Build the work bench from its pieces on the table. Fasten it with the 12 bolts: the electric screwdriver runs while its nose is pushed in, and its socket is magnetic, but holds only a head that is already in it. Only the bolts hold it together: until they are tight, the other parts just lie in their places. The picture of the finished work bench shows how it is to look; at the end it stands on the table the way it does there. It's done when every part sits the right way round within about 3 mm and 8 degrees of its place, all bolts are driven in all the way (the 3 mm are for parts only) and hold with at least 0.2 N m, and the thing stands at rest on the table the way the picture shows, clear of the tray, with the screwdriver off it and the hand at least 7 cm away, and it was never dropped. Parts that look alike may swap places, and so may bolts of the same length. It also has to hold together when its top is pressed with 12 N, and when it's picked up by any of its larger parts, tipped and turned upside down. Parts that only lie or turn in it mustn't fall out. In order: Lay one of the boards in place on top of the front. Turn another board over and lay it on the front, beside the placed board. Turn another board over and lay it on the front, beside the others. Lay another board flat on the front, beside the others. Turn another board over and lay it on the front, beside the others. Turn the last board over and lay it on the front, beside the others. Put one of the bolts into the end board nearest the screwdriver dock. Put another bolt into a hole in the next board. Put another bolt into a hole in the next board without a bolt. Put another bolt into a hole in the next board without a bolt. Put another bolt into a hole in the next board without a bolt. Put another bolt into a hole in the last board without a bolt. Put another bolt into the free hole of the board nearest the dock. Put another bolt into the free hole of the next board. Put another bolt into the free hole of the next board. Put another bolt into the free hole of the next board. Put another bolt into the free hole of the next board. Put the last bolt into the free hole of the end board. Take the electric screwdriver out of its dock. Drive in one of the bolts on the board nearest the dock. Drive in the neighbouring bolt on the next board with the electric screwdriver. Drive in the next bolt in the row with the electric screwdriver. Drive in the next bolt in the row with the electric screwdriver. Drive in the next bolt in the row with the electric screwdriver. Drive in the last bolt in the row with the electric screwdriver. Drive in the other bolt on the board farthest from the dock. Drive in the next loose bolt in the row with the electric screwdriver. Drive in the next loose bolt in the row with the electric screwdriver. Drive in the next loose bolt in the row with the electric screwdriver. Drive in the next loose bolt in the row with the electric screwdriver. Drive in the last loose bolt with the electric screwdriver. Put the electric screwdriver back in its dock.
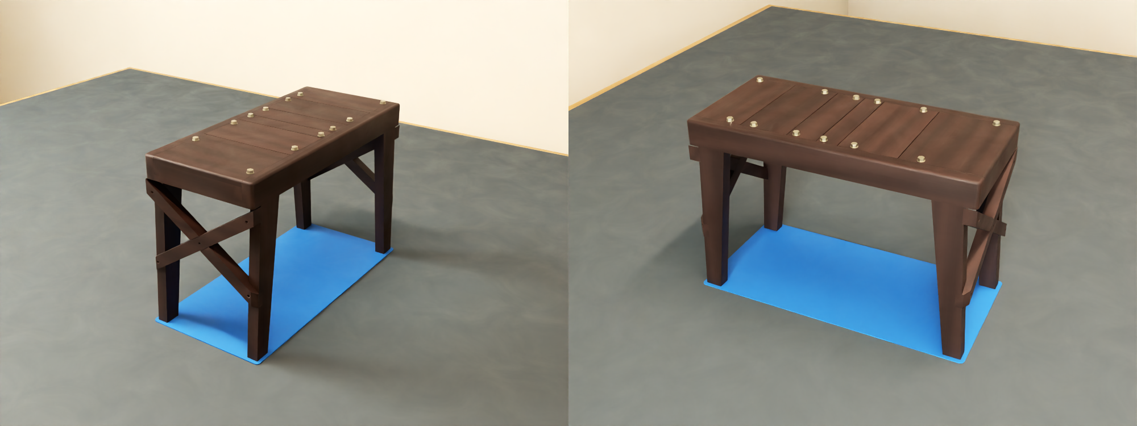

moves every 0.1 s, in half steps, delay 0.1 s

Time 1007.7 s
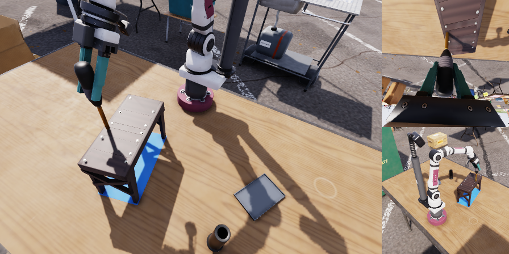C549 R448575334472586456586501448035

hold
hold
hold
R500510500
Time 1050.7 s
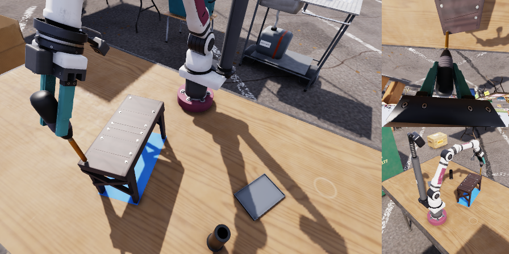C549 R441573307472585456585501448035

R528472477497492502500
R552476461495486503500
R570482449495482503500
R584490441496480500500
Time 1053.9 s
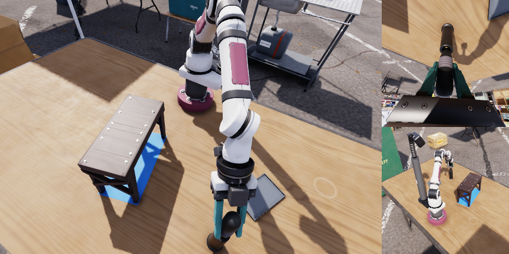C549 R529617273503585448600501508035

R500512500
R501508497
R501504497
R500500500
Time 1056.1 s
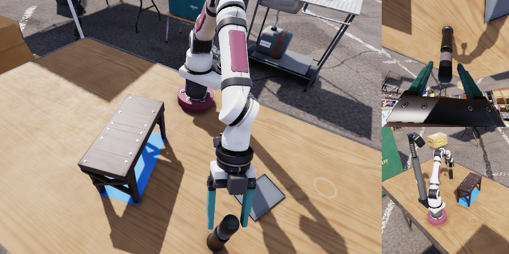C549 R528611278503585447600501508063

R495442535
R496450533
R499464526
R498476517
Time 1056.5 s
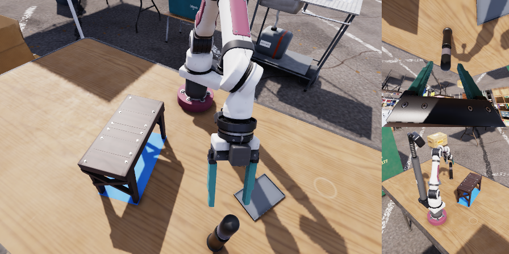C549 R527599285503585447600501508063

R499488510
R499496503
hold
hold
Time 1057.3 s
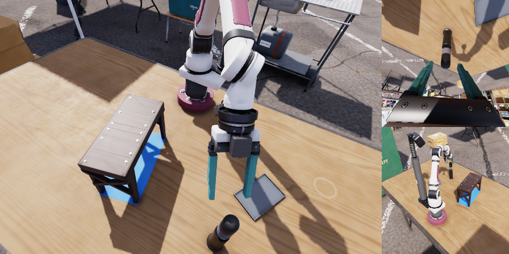C549 R527597287503585448600501508063

hold
hold
hold
hold
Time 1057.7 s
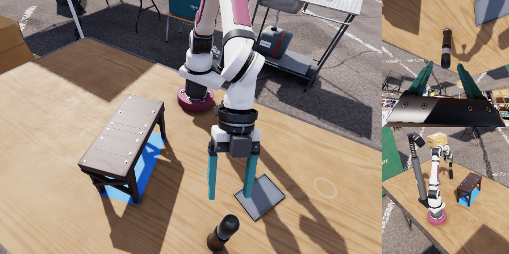C549 R527597287503585448600501508063

done
